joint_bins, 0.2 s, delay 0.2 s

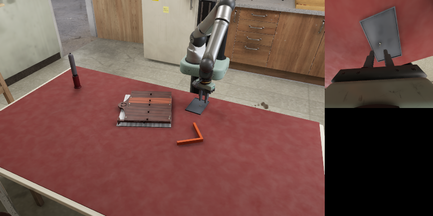R joints -51 38 -37 112 36 42 12, 474 179 804, -2 1 -100, -33 -94 0, 27. Torso joints 452. Base. Camera 1688 443 1616, -75 -32 -58, -40 92 0

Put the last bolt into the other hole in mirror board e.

146 136 135 112 132 158 126 47 128 128 128 128
